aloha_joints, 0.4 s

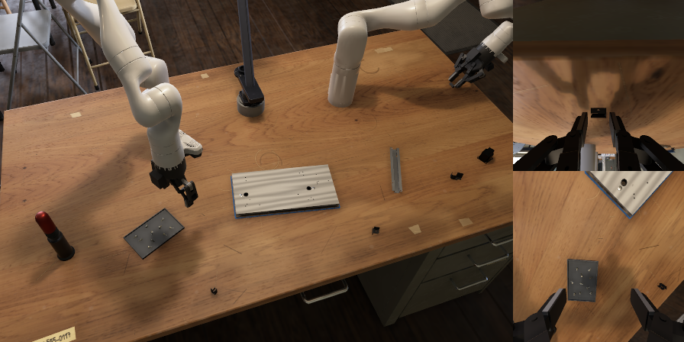R joints -37 26 -49 111 25 53 96, 430 -340 171, 0 0 -100, 87 50 0, 85. L joints -66 70 43 61 -35 98 17, 126 782 31, -1 -59 -81, 100 -1 0, 32. Camera 1155 -357 1109, -60 20 -77, 31 95 0
[-1.156, 1.229, 0.758, 1.068, -0.612, 1.714, 0.300, 0.37, -0.650, 0.457, -0.850, 1.944, 0.429, 0.932, 1.683, 1.00]

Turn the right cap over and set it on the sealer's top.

[-1.153, 1.225, 0.758, 1.083, -0.614, 1.699, 0.306, 0.36, -0.650, 0.457, -0.850, 1.944, 0.429, 0.932, 1.683, 1.00]
